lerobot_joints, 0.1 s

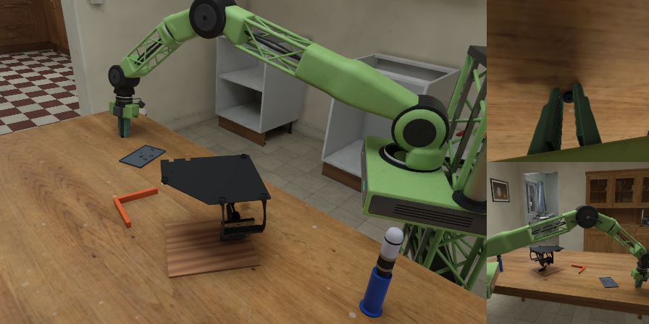R joints 9 67 61 12 52 -97, 1095 -124 1, 2 17 -99, -99 17 1, 15. Torso joints 651. Base. Camera 311 1041 643, 21 -85 -48, -96 -26 5
{"j1.pos": 9.0, "j2.pos": 67.4, "j3.pos": 61.5, "j4.pos": 12.1, "j5.pos": 51.7, "j6.pos": -97.2, "grip.pos": 15, "t1.pos": 650.6, "forward.pos": 0.0, "left.pos": 0.0, "turn_left.pos": 0.0}

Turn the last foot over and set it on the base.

{"j1.pos": 8.2, "j2.pos": 67.3, "j3.pos": 60.8, "j4.pos": 7.5, "j5.pos": 52.7, "j6.pos": -93.7, "grip.pos": 9, "t1.pos": 650.6, "forward.pos": 0.0, "left.pos": 0.0, "turn_left.pos": 0.0}
